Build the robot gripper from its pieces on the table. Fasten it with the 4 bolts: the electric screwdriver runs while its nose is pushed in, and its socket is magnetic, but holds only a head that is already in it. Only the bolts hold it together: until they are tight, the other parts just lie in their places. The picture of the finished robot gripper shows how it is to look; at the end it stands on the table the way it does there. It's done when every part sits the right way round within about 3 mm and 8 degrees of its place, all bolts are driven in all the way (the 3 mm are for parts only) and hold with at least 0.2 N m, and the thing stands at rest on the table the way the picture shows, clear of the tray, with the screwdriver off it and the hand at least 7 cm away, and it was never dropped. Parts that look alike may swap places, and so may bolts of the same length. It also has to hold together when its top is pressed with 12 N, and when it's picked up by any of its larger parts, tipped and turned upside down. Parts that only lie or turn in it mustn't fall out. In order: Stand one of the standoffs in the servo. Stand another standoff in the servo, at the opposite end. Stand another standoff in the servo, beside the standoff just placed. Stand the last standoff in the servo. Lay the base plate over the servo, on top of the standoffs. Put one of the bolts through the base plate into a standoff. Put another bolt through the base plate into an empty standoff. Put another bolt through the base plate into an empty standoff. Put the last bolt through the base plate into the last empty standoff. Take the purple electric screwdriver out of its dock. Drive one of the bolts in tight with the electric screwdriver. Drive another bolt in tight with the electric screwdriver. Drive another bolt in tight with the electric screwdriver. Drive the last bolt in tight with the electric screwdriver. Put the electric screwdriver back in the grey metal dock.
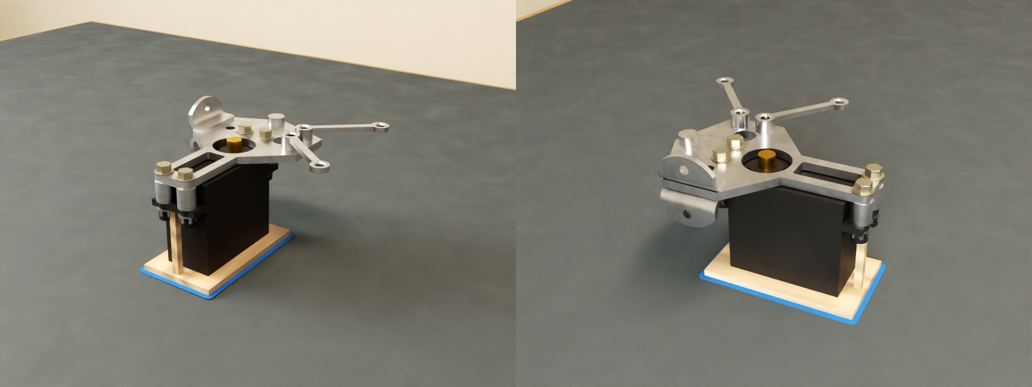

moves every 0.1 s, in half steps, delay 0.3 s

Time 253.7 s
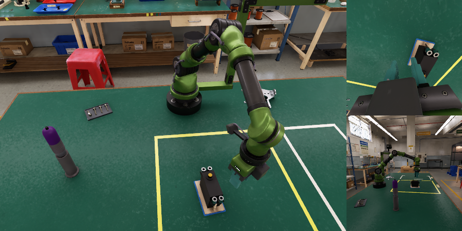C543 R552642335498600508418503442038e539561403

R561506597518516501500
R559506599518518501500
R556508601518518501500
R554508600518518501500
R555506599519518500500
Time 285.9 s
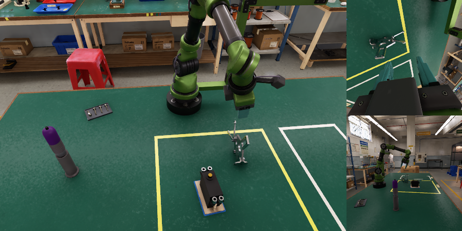C543 R554612379532588536492464593056e524542432

R488560481504528432500
R489572472503528434500
R491580469500528437500
R492584467501528440500
R500578469501524447500
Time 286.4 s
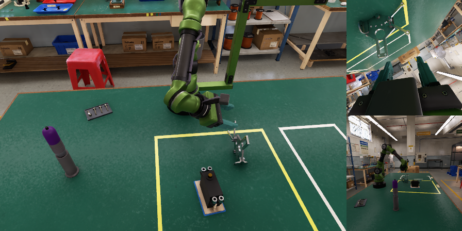C543 R550623377584549524495464593056e518544423

R508566475500520458500
R519542484499514471500
R527518493
R525504501
hold
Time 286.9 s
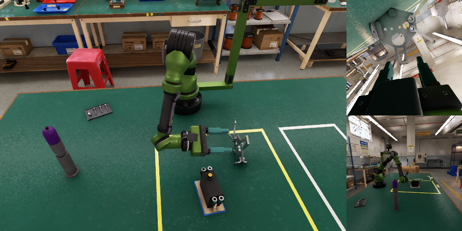C543 R551643369600501503498464593056e506570391

R502500501500500500500
hold
hold
hold
hold
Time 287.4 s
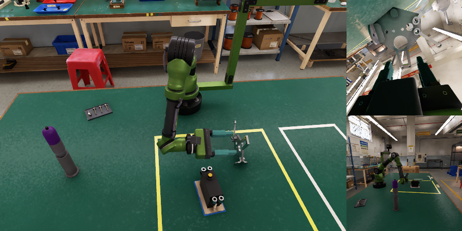C543 R554644369600500503498464593056e508570390

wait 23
R500500500500500500490
R512502500
R526504499503498499500
R535502500
R535502500
R529502501
R521500501
R512500500
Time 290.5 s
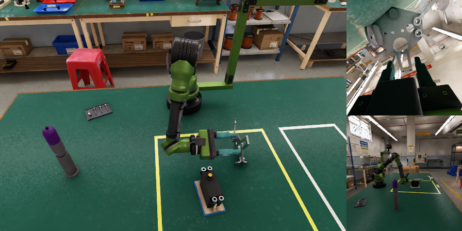C543 R560644369600500504496463593046e512571390

R504500500
hold
R500500500500500500460
R500500500500500500460
R500500500500500500460
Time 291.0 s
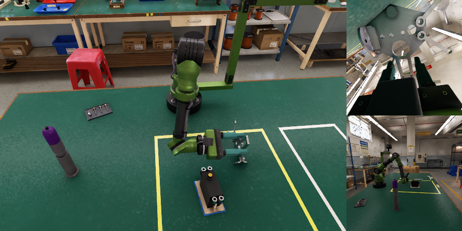C543 R564644369600500504497463593046e514571390

hold
R500500500500500500460
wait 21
R500498500
R500488500
R500472500
R499446497499500502500
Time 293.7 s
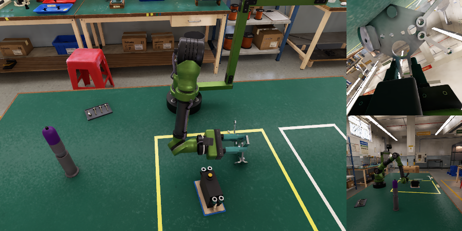C543 R564644369600500504496463593032e514571390

R499426495499504506500
R494420475497512521500
R488424458494520536500
R482434449494526545500
R475448448498532550500
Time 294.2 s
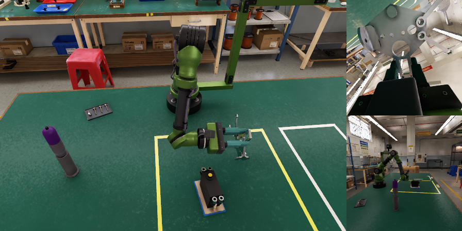C543 R563634368600502502499463593032e515562397

R469464446504534551500
R468476445508534552500
R464486448513536552500
R460492450517538553500
R457502451521540550500
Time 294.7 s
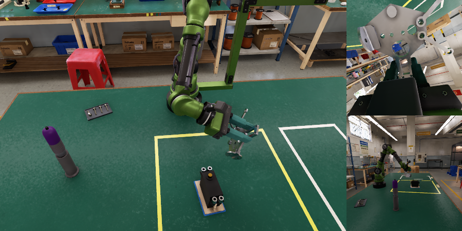C543 R557618354585547477538474589032e521543429

R457514451526540546500
R456528457531542545500
R454538460535542542500e564526448
R453548462539544540500
R454560463543544537500
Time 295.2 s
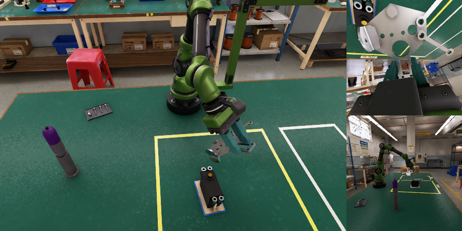C543 R547619341545583467574486565032e526542431

R456572469542542530500
R461580476539538524500
R475572487524526514500
R490558497510510506500
R498540499
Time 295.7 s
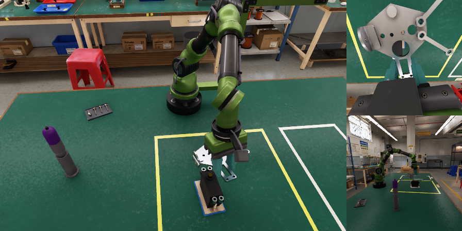C543 R536632332507599489595497532032e541555413

R500524500500500500500
R500510500
hold
hold
hold
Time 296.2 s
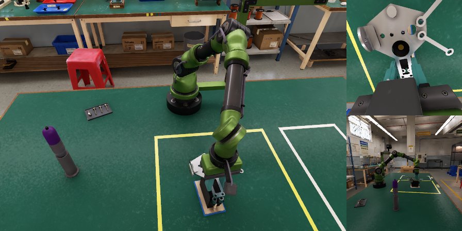C543 R533646330500600500598500520032e545564403

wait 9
R500504500
R500514500
R497520501503502499500
R497514501
R500506500
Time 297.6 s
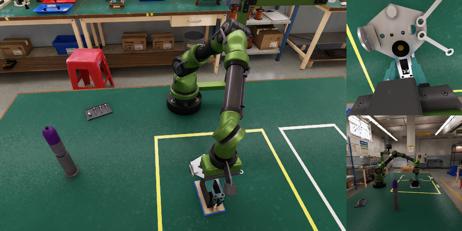C543 R533647330500600499598500521032e545564403

hold
hold
hold
hold
hold
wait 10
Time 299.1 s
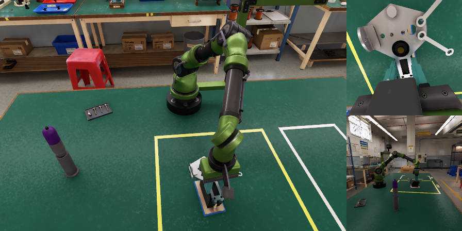C543 R532650330500600500598500520032e545565402

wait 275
R500502500500500500514
R500502500500500500510
hold
hold
R500496500
R500482500
R497466501500496500500
R489452503500486500500
R477450507498470499493
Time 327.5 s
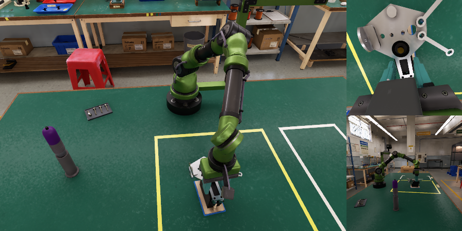C543 R532650330500600500598500520042e545565402

R460460513498450499500
R444472520498436499500
R437480523498430499500
R436484525497430498500
R437488527498428496500
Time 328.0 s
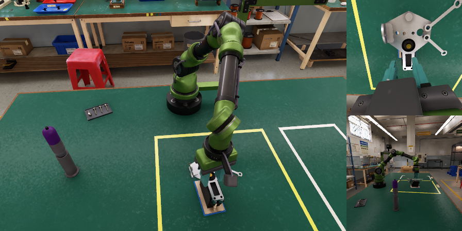C543 R526638332501600499589500546035e538558406

R438490530498428496503
R438492533498428496500
R439494536499428495500
R439494536500428493500
R438494537501428491497
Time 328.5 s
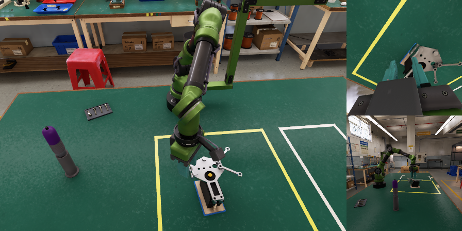C543 R509635339505600498542500591035e525551411

R439498540501428491500
R439500543502428489500
R437500546503428490500
R434500547504430489500
R435506550507430488500
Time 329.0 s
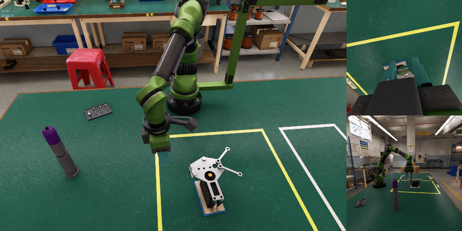C543 R492634349512599503478499597034e514549414

R433510553509428489500
R428510557513428489500
R424510560515430490500
R420514564518432490500
R418518567521432492500
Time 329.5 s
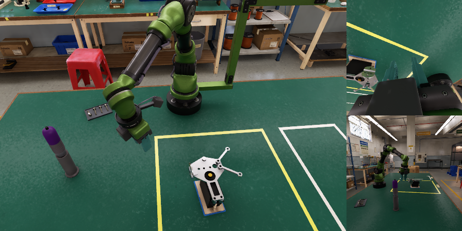C543 R475635363515597519423500564034e504551412

R415520568524436496500
R415522568525440497500
R414526569528444500500
R415526570528450503500
R418526570527458505500
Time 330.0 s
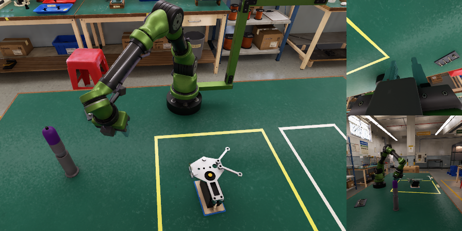C543 R455638378505591541401500514034e497554409

R420528571528464508500
R423528573527468509500
R427530575527474509500
R431530580526478511500
R438532579523482512500
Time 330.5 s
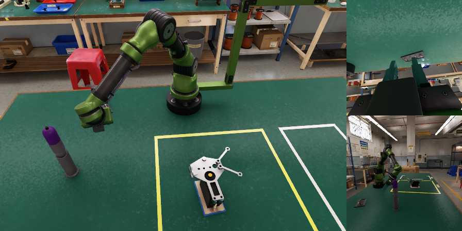C543 R430646398479576562405500468034e491560405

R448536574517488510500
R460536562512494507500
R474528543
R486520524
R496510511
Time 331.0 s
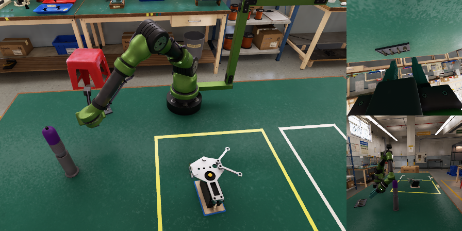C543 R414655418463560571412501453034e485567401

hold
hold
hold
hold
hold
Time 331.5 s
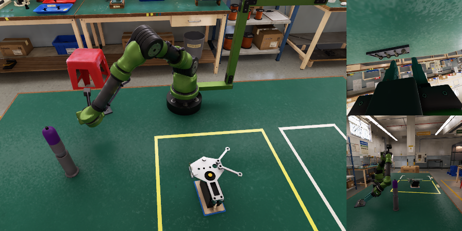C543 R411659423462558572412500453034e483568401

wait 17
R498502503500496500484
R492510516500488500500
R488520528500480500500
R485528533500482500500
R483530532500488500500
R485522526
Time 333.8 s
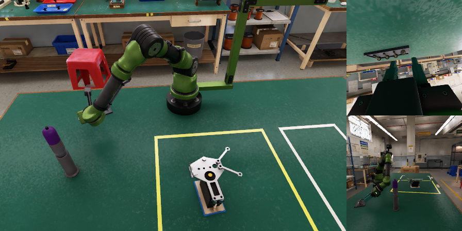C543 R410661426456559568416500446034e483568401

R490512517
R495504509
hold
hold
R500500500500498500482
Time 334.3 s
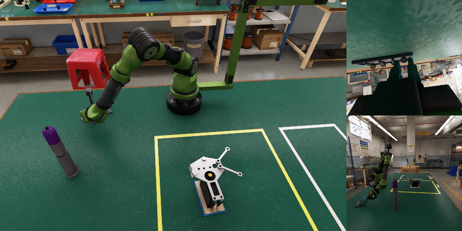C543 R406666432453559566419500442018e480570401

hold
R501500498500500500500
hold
hold
hold
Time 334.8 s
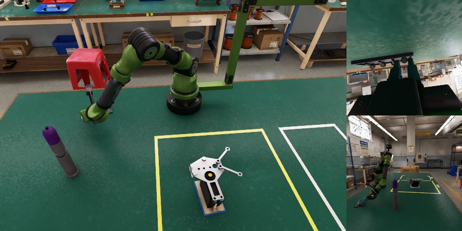C543 R406666432452559566419500441014e480570401

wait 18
R499490502
R499476502
R504458493498500499500
R514444480497500498500
R527438463492500493500
R542442441486500489500
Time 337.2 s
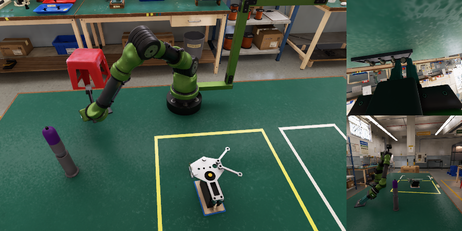C543 R406663432452559566419500441013e481568402

R553450427482498487500
R563456423482498484500
R568462422480500483500
R573464425478500482500
R578468425476498481500
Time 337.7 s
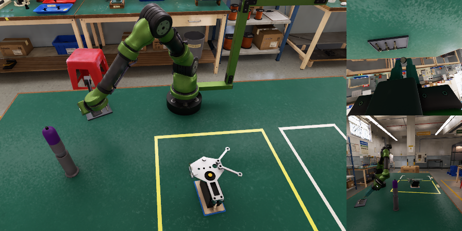C543 R417647418457569558420500440013e492553413

R579470426476498481500
R582472426476500481500
R587472429476500481500
R590472433475498480500
R591474434475498480500
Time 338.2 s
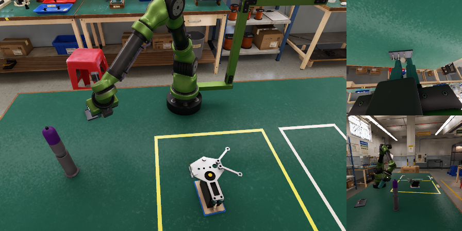C543 R437638399469586541421501439013e501546423

R593478435475498480500
R594482437474498477500
R595486438474500477500
R597488439474500477500
R600490439474498477500
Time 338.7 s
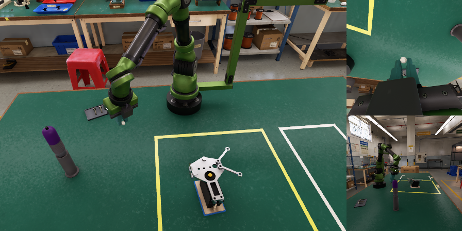C543 R459632383483596522422501437013e506543429

R600490439471498478500
R601492442473498479500
R599496448474498477500
R600502450476500478500
R601504453476500478500
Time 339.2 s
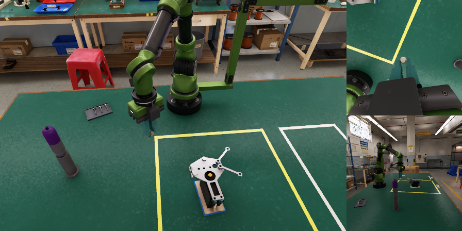C543 R485629367504600498423502436013e509541435

R603508457476498478500
R604514462476498478500
R595524471478500482500
R576536478482500487500
R550542486489500491500
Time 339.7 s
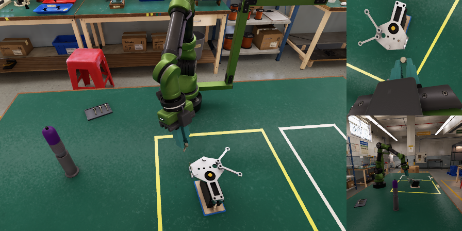C543 R513629354523594477425502434013e512540436

R522542495
R505530499
hold
hold
hold
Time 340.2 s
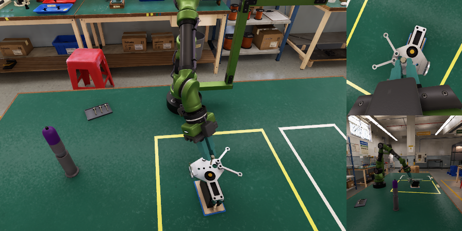C543 R530638349533588465425502434013e513541432

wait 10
R500502500
R500506500
R499508502
R499508502
R500506500
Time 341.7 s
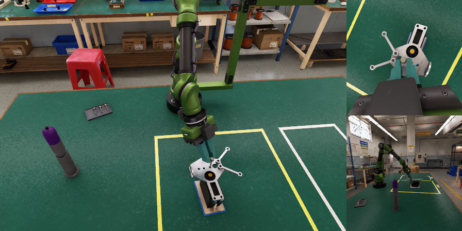C543 R530640349533588465425502434013e512542431

R502506501
R502506501
hold
R499504502
hold
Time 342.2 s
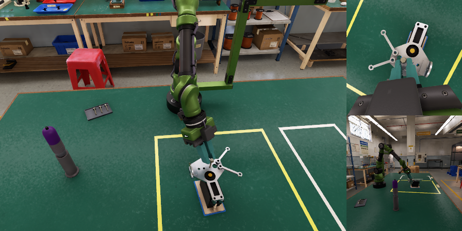C543 R530642349533588465425502434013e512542430

hold
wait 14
R501502498
hold
R500502500
R498504499
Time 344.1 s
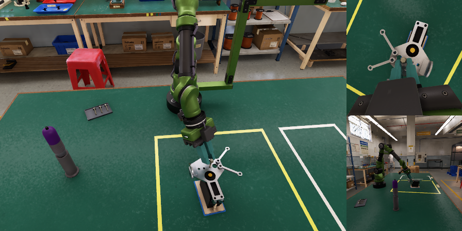C543 R530642349533588465425502434013e512542429

R500506500
R500506500
hold
R499504502
hold
